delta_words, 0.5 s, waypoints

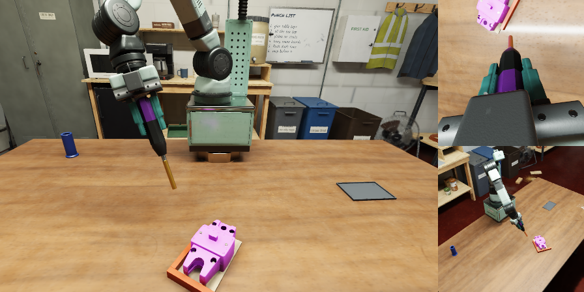R -144 162 458, 32 92 -23, -94 26 -24, 32. Camera 1187, 1 41 91, 100 -3 0

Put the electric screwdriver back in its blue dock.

R left 148 up 34 away 127 tipaway 10 cw 22 tipleft 8 close 32
